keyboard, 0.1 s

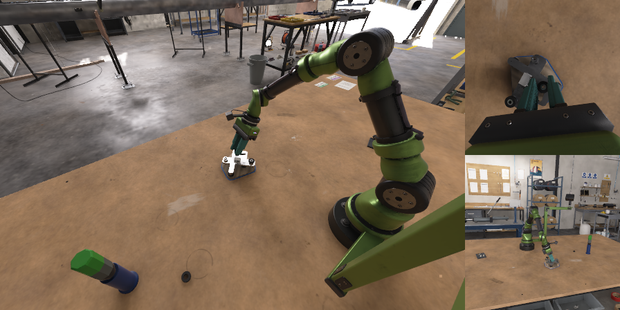R 16 484 522, -36 90 -22, -52 0 86, 23. Camera 550, 0 70 71, 100 0 0

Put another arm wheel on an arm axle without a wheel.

> f1 w1 x6
